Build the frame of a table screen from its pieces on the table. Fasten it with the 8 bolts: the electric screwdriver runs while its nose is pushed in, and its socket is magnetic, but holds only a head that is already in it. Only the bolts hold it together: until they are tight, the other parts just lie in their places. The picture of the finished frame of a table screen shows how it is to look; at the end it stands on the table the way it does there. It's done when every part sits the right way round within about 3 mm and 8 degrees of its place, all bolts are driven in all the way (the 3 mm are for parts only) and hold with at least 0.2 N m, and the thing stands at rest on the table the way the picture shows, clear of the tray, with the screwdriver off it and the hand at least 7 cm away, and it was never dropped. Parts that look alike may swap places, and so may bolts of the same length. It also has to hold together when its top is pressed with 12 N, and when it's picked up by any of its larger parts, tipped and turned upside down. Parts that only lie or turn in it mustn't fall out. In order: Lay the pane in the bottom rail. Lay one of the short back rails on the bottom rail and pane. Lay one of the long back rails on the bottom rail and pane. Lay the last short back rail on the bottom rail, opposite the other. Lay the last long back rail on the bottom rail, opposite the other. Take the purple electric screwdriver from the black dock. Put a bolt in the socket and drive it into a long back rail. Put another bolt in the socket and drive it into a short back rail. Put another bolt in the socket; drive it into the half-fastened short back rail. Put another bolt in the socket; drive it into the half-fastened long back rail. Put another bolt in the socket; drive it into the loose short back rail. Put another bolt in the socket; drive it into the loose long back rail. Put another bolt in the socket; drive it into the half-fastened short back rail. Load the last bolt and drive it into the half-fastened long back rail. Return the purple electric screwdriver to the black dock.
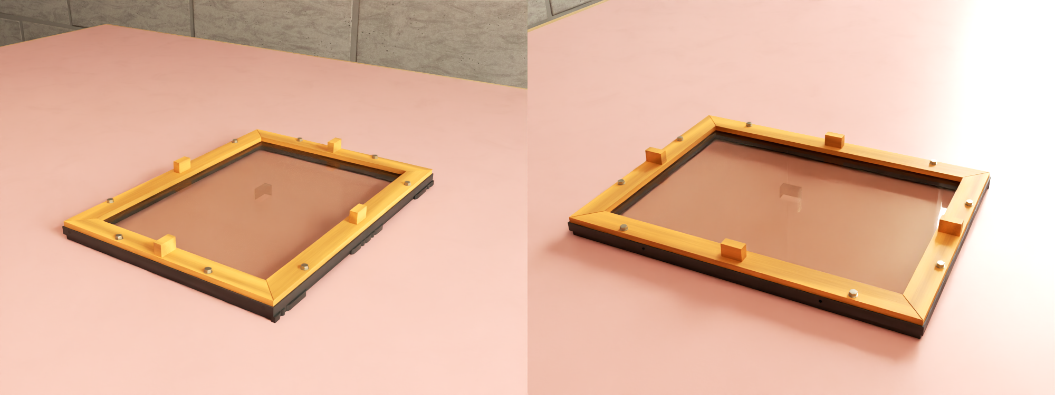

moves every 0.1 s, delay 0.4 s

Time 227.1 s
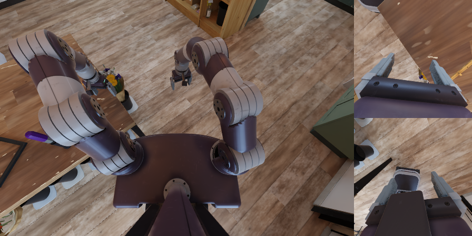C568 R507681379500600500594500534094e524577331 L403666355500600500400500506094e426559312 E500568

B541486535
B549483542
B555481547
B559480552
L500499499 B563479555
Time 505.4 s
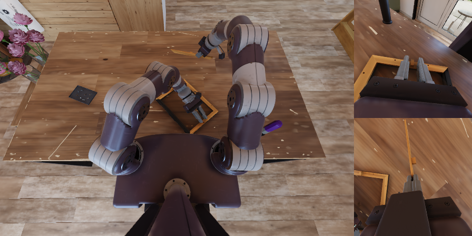C568 R533654414470590531550487585004e549568335 L538680322559546433425500434023e486596327 E500568

R500496498500500499500 L499498499500500501512
R507484489500497494500 L494493499498496504500
R514472478500493488500 L488488500496492509500
R517462473500490485500 L483484499493488514500
R517461472501490484500 L481485495490485519500e487474492
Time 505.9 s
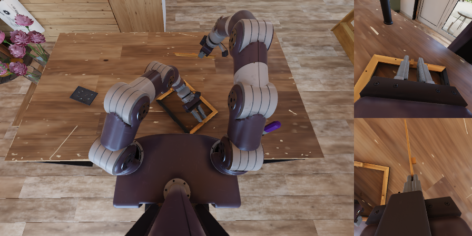C568 R535653411475592529548486587004e549565334 L538682322559546433425500434023e486597328 E500568

R515462472506492486500 L480487494489482521500
R512462472510493489500 L480489494489481522500
R509462472516495492500 L480489494488480521500
R506462473521497495500 L481488494488479520500
R500466475524497497500 L482488494488479519500
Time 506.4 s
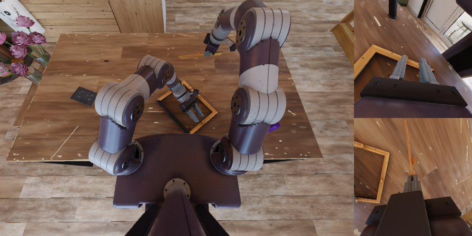C568 R542640402490595528533477591004e548552324 L532677322560551439440478423035e482588326 E500568

R494469477525496499500 L482488495489479518500
R495477482520497498500 L486490498491484514500
R496487488512497498500 L491493499494489509500
R493494494507496499500 L495496500496493506500
R492496494507495499500 L495497499497494505500
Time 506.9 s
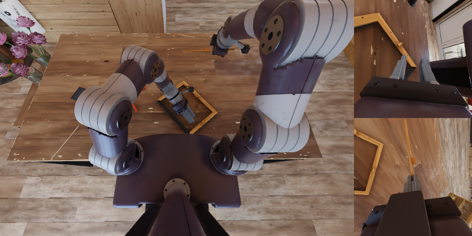C568 R546621388498582557521444580004e548535297 L521672320560562450486446417035e475574322 E500568

R493495493507495499500 L495496499497494505500
R493494492507495499500 L495495498497493505500
R493493492507496498500 L495496498496493505500e496495493
R485495490510491496500e499499493 L491494499494488508500
R474497486515484493500 L487490499491481513500e491483488
